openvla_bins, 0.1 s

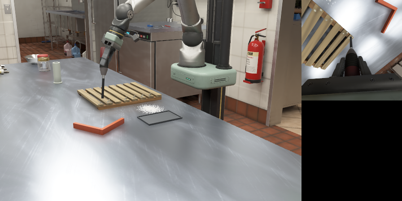R -192 -155 1398, -38 92 5, -17 -1 -99, 35. Base. Camera 455, 0 -95 -30

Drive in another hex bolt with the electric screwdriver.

132 127 124 142 129 125 59 128 128 128
